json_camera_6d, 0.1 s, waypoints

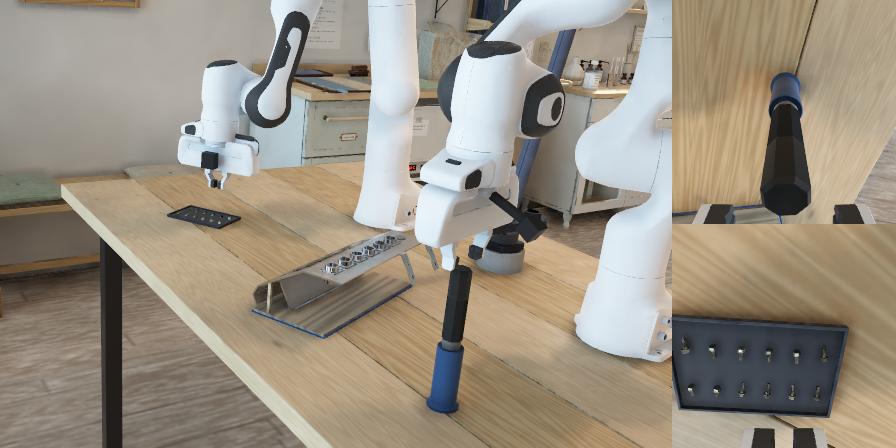R -281 -97 1845, -9 95 31, 93 19 -32, 9. L 177 43 1072, -8 94 32, -67 18 -72, 50. Camera 595, 8 -95 -31
{"right": {"position": [-0.281, -0.097, 1.845], "rotation": [0.362, -0.260, 0.895, 0.928, 0.191, -0.319], "gripper": 0.009}, "left": {"position": [0.177, 0.043, 1.072], "rotation": [0.737, 0.272, -0.619, -0.671, 0.184, -0.719], "gripper": 0.050}}

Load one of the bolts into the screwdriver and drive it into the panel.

{"right": {"position": [-0.277, -0.074, 1.846], "rotation": [0.341, -0.260, 0.903, 0.936, 0.187, -0.299], "gripper": 0.010}, "left": {"position": [0.174, 0.059, 1.077], "rotation": [0.774, 0.260, -0.577, -0.628, 0.196, -0.753], "gripper": 0.050}}
